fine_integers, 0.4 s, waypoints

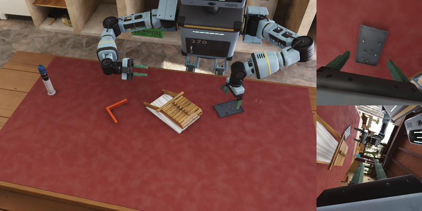R 454 -297 241, 0 100 0, -50 0 86, 30. L 414 178 78, -2 0 -100, -86 -51 1, 110. Base. Camera 1567 51 1241, -65 -17 -74, -21 98 -3
45363,-29718,24104,-5211,19252,19253,2972,41387,17828,7831,27217,-15573,-235,10952,0,0,0

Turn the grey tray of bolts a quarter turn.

45370,-29718,24102,-5225,19267,19257,2972,41899,17082,1202,27184,-15547,-134,10952,-2,-21,0
